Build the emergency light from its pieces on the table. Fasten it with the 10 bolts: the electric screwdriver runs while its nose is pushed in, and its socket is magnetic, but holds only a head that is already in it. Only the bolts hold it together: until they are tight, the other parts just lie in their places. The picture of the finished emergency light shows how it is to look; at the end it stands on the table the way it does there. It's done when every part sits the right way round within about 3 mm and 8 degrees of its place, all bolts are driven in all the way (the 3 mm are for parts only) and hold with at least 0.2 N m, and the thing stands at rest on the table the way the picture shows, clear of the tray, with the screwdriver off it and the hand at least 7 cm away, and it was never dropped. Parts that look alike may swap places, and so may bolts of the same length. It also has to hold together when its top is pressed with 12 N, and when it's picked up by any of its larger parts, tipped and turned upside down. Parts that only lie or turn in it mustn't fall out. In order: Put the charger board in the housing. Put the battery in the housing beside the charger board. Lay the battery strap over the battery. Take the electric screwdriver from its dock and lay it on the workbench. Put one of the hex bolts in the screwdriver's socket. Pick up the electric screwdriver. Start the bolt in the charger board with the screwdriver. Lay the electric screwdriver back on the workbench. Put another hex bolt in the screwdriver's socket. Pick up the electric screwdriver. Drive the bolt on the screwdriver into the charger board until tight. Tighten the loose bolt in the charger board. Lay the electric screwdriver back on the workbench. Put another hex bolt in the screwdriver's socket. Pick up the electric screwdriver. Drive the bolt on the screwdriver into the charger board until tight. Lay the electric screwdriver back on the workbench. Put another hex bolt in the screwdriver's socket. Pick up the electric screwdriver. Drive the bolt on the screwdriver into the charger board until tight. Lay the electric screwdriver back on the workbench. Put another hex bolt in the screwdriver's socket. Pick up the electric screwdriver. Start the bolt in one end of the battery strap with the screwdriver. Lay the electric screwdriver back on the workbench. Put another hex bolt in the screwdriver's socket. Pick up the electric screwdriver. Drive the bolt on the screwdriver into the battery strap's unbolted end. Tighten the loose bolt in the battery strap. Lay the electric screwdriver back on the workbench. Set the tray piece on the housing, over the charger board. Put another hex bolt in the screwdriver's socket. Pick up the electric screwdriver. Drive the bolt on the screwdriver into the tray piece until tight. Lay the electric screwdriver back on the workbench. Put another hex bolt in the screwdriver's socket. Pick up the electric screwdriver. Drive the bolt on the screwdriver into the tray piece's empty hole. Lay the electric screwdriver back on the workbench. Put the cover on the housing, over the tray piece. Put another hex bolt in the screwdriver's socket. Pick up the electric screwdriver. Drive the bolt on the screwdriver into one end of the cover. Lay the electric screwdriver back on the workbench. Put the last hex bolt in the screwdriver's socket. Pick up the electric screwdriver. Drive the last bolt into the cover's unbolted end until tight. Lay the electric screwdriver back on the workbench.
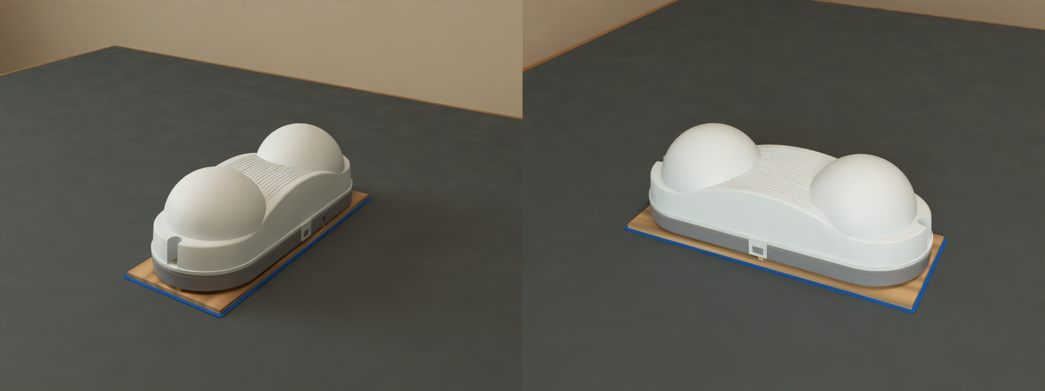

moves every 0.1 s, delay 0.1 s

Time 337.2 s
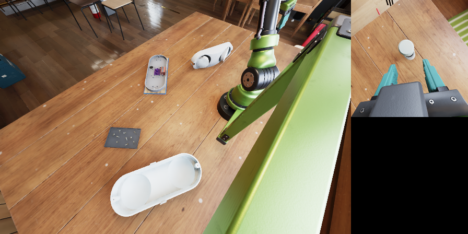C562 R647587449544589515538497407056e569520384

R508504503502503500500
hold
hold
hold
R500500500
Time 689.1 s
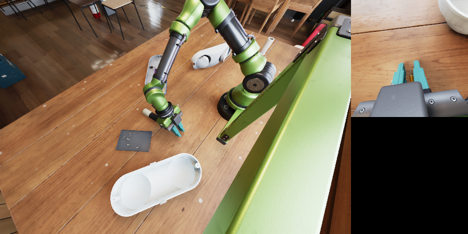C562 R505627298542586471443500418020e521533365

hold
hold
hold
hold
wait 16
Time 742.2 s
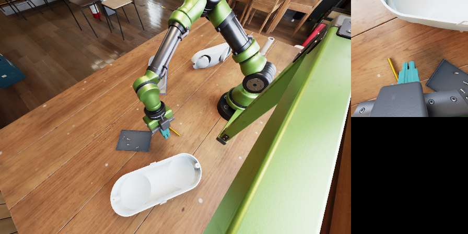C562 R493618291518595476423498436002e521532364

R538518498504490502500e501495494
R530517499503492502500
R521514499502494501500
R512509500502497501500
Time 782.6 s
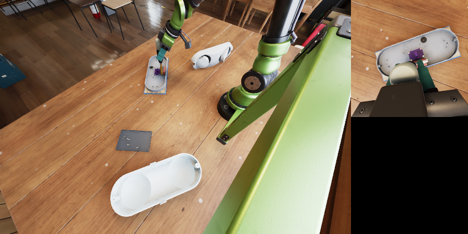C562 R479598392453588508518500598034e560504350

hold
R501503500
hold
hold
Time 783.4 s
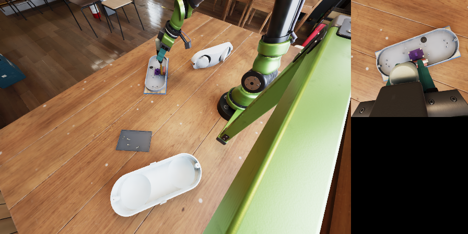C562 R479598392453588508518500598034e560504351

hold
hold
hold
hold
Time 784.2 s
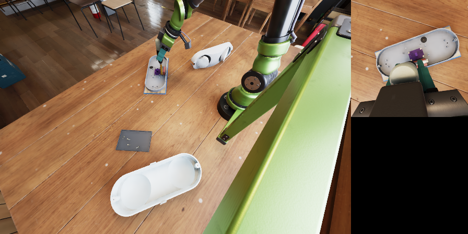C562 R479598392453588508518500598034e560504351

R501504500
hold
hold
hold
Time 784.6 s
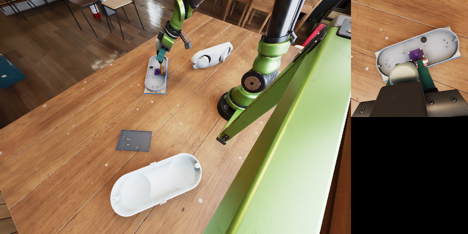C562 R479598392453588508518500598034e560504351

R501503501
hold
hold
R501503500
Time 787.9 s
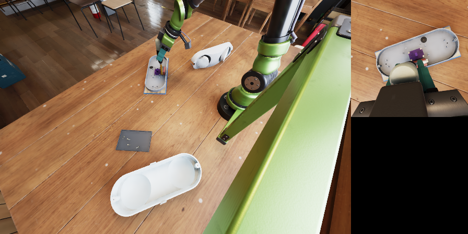C562 R479598392453588509518500598034e560504350

hold
hold
hold
hold
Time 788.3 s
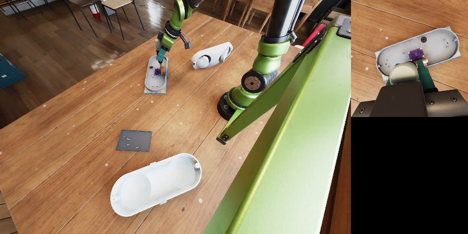C562 R479598392453588508518500598034e559504351

R501504499
hold
hold
hold
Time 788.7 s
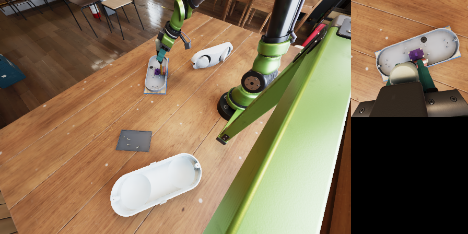C562 R479598392453588509518500598034e559504351

hold
R501503500
hold
hold
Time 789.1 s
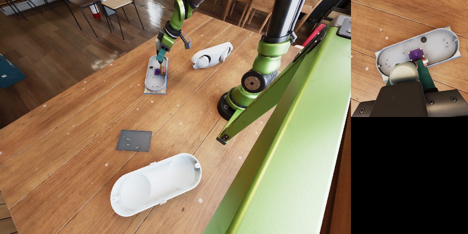C562 R479598392453588509518500598034e560504351

hold
hold
hold
hold
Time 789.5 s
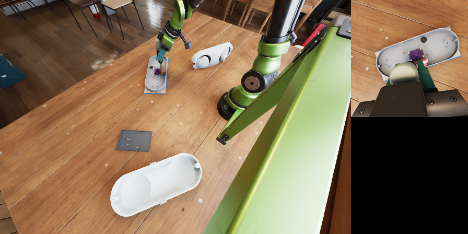C562 R479598392453588509518500598034e560504351

hold
hold
hold
R501502500
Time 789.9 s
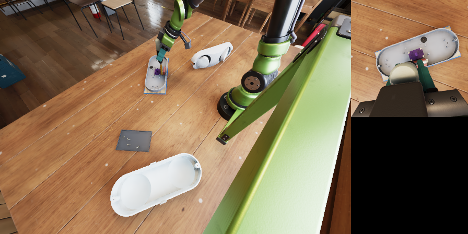C562 R479598392453588509518500598034e560504351

R501500500
R501500500
R501500500
R502501500
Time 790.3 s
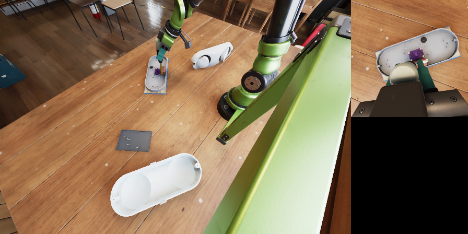C562 R479597392453588509518500598034e560504350

R502502500
R502503500
hold
R501504500
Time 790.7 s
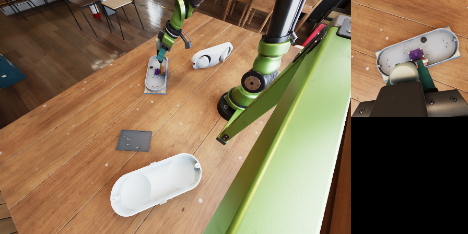C562 R479598392452588509518500598034e560504350

hold
hold
hold
hold
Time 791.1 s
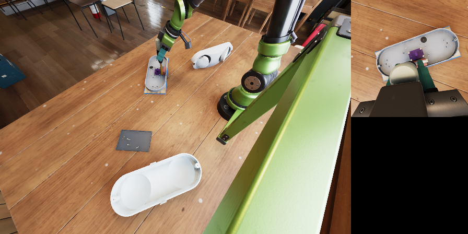C562 R479598392453588509518500598034e560504350

hold
hold
hold
R502504500
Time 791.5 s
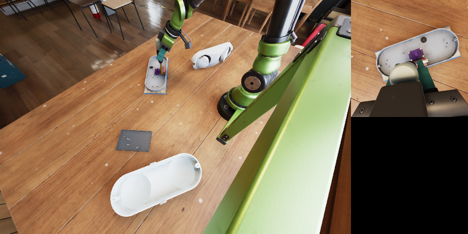C562 R479598392453588509518500598034e560504350

hold
hold
R501504500
hold
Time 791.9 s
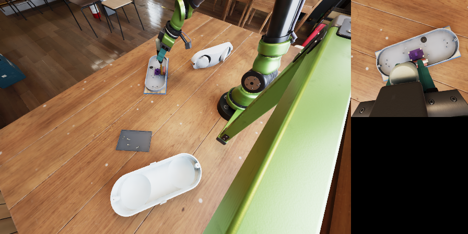C562 R479598392452588509518500598034e560504351

hold
hold
hold
hold
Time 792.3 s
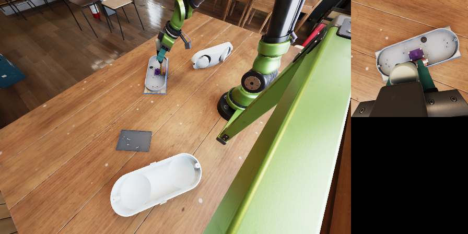C562 R479598392453588508518500598034e560504351

hold
hold
hold
hold
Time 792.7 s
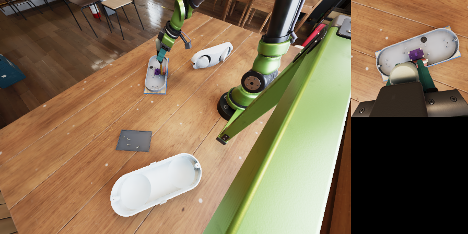C562 R479598392453588509518500598034e560504351

hold
hold
hold
hold
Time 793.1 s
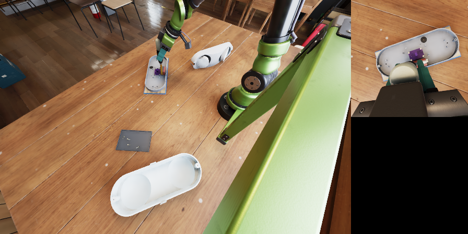C562 R479598392453588508518500598034e560504351

hold
hold
hold
hold
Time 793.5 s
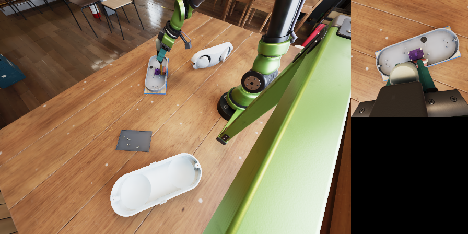C562 R479598392453588508518500598034e560504351

hold
hold
hold
R501502500
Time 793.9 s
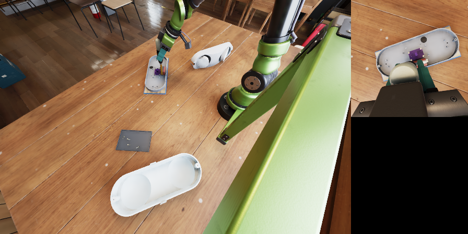C562 R479598392453588508518500598034e560504351

R501501500
R501500500
R501500500
hold
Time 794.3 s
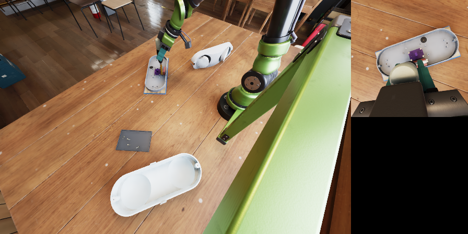C562 R479597392453588508518500598034e560504350

R500501500
R500502499
R500503499
hold
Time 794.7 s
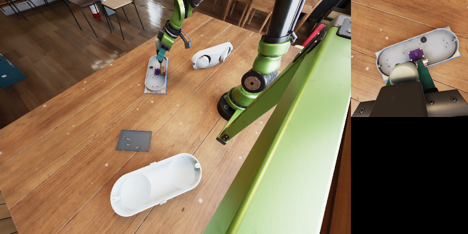C562 R479598392453588509518500598034e560504350

R500503500
hold
R500503499
hold
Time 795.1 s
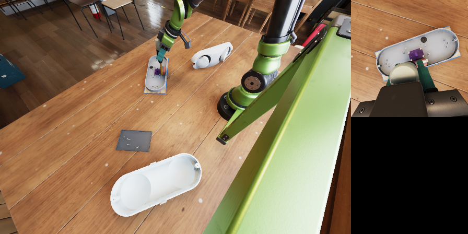C562 R479598392453588509518500598034e560504350

hold
hold
R501503499
R501504500
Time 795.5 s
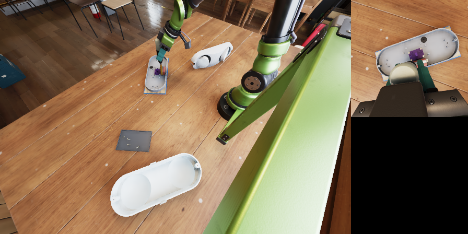C562 R479598392453588509518500598034e560504350

hold
R500503499
hold
hold
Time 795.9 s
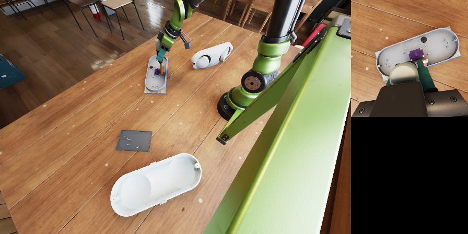C562 R479598392453588509518500598034e560504351

hold
hold
R500504500
hold
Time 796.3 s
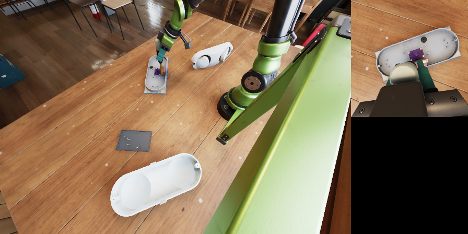C562 R479598392453588509518500598034e560504350

hold
hold
hold
R501504499
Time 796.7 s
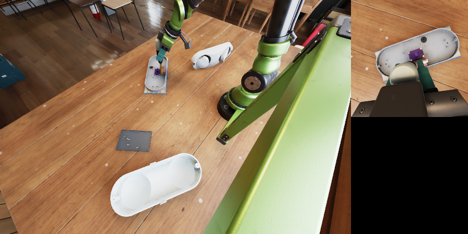C562 R479598392453588509518500598034e559504351

hold
hold
R500503499
hold
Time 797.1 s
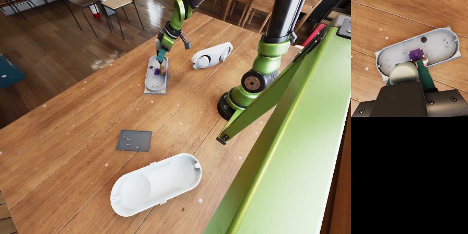C562 R479598392453588509518500598034e559504351

R500503499
hold
hold
hold
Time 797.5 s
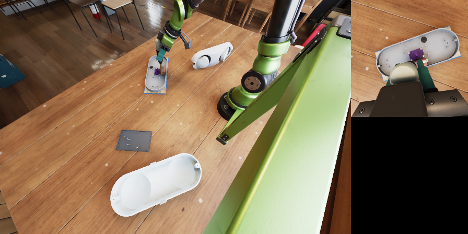C562 R479598391453588509518500598034e559504350

hold
hold
hold
hold
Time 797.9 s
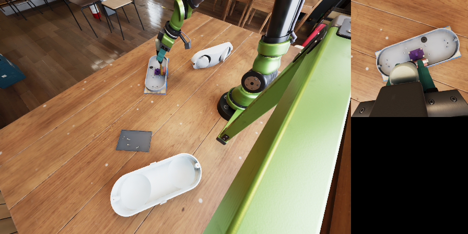C562 R479598391453588509518500598034e559504350

hold
R501501499
R501500499
R501500500
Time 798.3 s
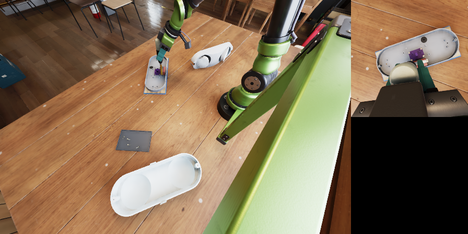C562 R479598391453588509518500598034e560504350

R501500501
R502501501
R502501501
R502502501
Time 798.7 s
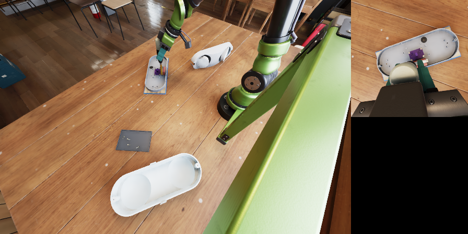C562 R479597392453588508518500598034e560504350

R501503501
hold
R502503501
hold
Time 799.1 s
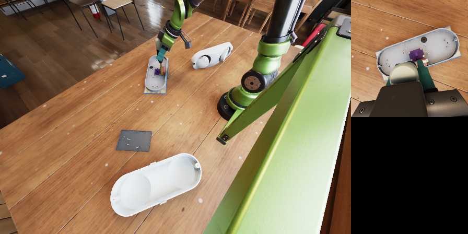C562 R479598392453588508518501598034e560504351

hold
R501503500
hold
hold
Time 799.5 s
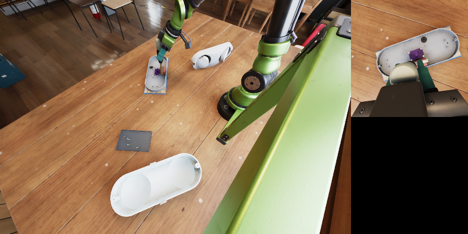C562 R479598392452588508518501598034e560504351

R502503500
hold
R501504500
hold
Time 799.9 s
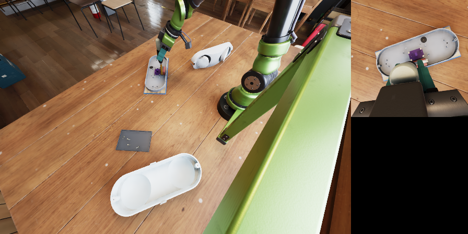C562 R479598392452588508518500598034e560504351

hold
hold
hold
R501504500
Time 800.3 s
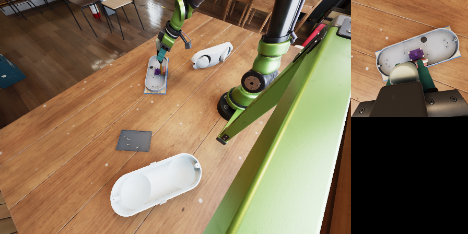C562 R479598392453588508518500598034e560504351

hold
hold
hold
R501504501
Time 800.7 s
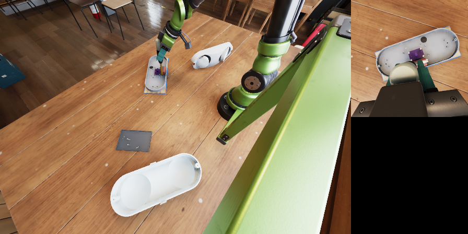C562 R479598392453588508518500598034e560504351

hold
hold
hold
R501503500
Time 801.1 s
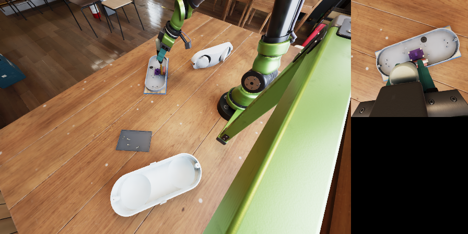C562 R479598392453588508518501598034e560504351

hold
R501503500
hold
hold
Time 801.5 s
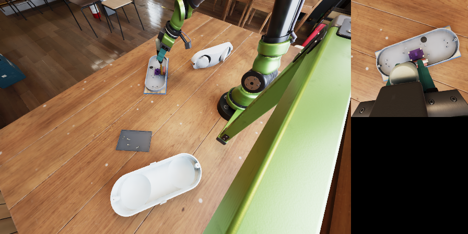C562 R479598392453588508518500598034e560504351

hold
hold
hold
hold
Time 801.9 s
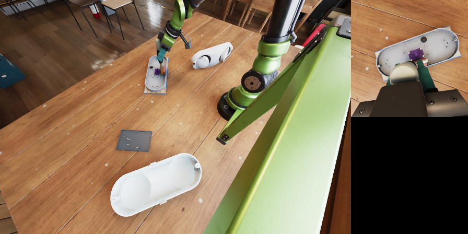C562 R479598392453588508518500598034e560504351

hold
hold
R501502501
R501500501
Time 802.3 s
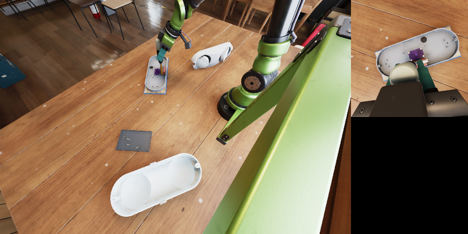C562 R479598392453588508518500598034e560504351

R501500500
R501500499
hold
hold
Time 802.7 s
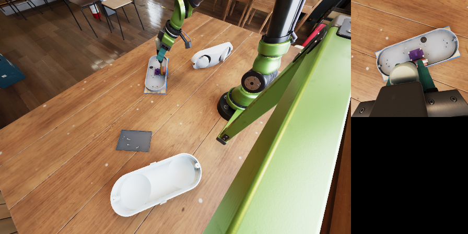C562 R479597392453588509518500598034e560504350

R501502499
R501503499
R501504499
hold
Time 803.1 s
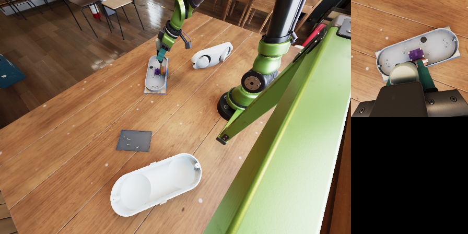C562 R479598392453588509518500598034e560504350

hold
R501503500
hold
hold
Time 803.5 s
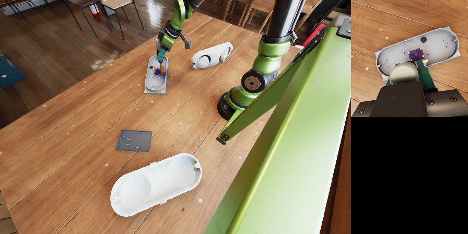C562 R479598392453588509518500598034e560504350

R501503499
hold
hold
R501504500
